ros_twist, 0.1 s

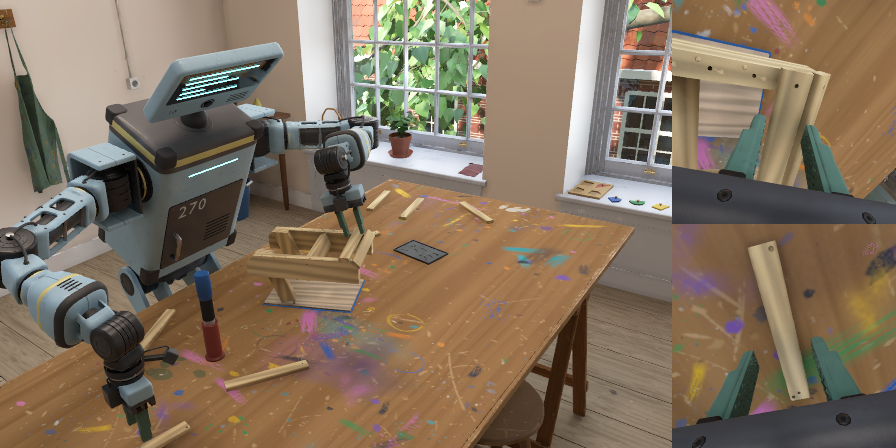R 490 -528 68, -1 0 -100, 98 -17 -1, 50. L 457 216 186, 24 10 -97, 88 39 26, 35. Base. Camera 1383 -965 868, -59 70 -40, 78 62 -6

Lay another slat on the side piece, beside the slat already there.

right_twist: {linear: {x: 0.000, y: 0.017, z: -0.101}, angular: {x: 0.00, y: 0.00, z: 0.00}}
right_gripper: {position: 0.047}
left_twist: {linear: {x: 0.000, y: 0.000, z: 0.000}, angular: {x: 0.00, y: 0.00, z: 0.00}}
left_gripper: {position: 0.035}
cmd_vel: {linear: {x: 0.000, y: 0.000}, angular: {z: 0.00}}
